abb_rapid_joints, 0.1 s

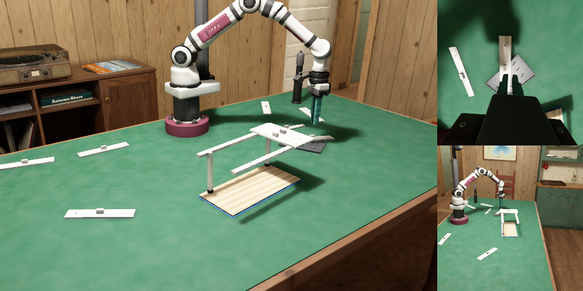R joints -41 46 82 -20 60 -44, 370 305 86, 4 -3 -100, 94 -33 5, 9. Camera 1231 -710 570, -75 52 -41, 57 82 0
MoveAbsJ [-41.1,46.1,81.7,-20.1,60.1,-43.6], vmax, fine, tool0;
g_MoveTo 8.7;

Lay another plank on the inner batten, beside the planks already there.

MoveAbsJ [-44.1,50.0,80.6,-23.7,59.3,-41.7], vmax, fine, tool0;
g_MoveTo 24.0;
